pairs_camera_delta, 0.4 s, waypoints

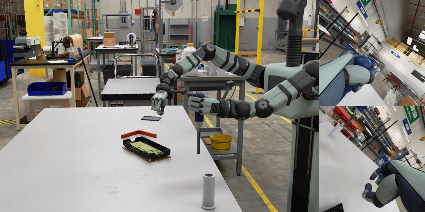R 1 41 1606, -10 99 -9, -31 -12 -94, 4, tips 14 27 90, 15 51 91, 6 36 63, -9 33 55. L 85 -24 1266, -92 -20 33, 35 -9 93, 0, tips 31 -55 86, 16 -29 63, 5 -27 62, -8 -24 57. Base. Camera 589, -1 -98 -22

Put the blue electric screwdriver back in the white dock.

R: position x=+0 y=+0 z=+0 grip=-1 thumb thumb_x=+0 thumb_y=+0 thumb_z=+0 index index_x=+0 index_y=-1 index_z=+0 middle middle_x=+0 middle_y=+0 middle_z=+0 ring ring_x=+0 ring_y=+1 ring_z=-1 | L: position x=+21 y=+28 z=-74 rotation rx=-0.1 ry=-6.0 rz=-1.6 thumb thumb_x=-3 thumb_y=-10 thumb_z=-6 index index_x=+2 index_y=-7 index_z=-22 middle middle_x=+0 middle_y=-10 middle_z=-16 ring ring_x=-1 ring_y=-14 ring_z=-13 | base forward=+0 left=+0 turn_left=+0.0
